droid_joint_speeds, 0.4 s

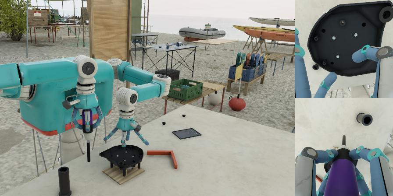R joints 100 67 -72 115 -70 92 108, 399 -208 288, 2 0 -100, -80 60 -1, 28, tips 0 -22 120, 20 0 119, 0 19 119, -21 0 120. L joints 84 23 -70 98 -97 93 29, 394 2 134, 0 0 -100, 50 -87 0, 40, tips 0 27 111, 93 0 111, 0 -26 111, -93 0 112. Torso joints 396. Base. Camera 1049 -732 675, -57 76 -32, 79 61 5

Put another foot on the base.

[0.00, 0.00, 0.00, 0.00, 0.00, 0.00, 0.00, 0.90, 0.000, 0.000, 0.000, 0.000, 0.000, 0.000, 0.000, 0.000, 0.000, 0.000, 0.000, 0.000, -0.26, 0.57, 0.04, 0.85, -0.03, 0.02, 0.79, 0.68, 0.000, 0.000, 0.000, 0.000, 0.000, 0.000, 0.000, 0.000, 0.000, 0.000, 0.000, 0.000, 0.000, 0.000, 0.000, 0.000]
